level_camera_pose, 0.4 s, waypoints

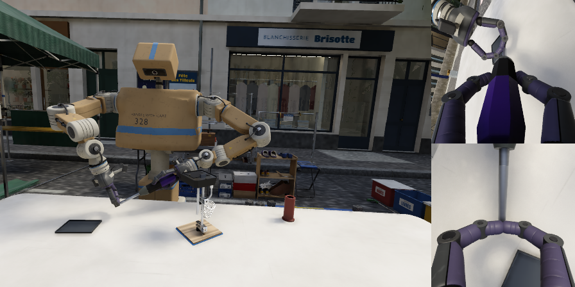R -355 364 787, 32 93 18, 41 3 -91, 0, tips 0 -6 128, 0 4 130. L -227 300 845, -81 40 -42, 5 77 64, 27, tips 0 23 145, 0 -20 146. Base. Camera 409, 1 14 99, 100 -4 0
R411591447532593518541503409000t500500500i500500500 L443575461419540458505577564027t500500500i500500500 B500500500

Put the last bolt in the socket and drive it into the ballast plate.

R411590447533593518541503409000t500505497i500491494 L443575461417535456531594516012t500474489i500536482
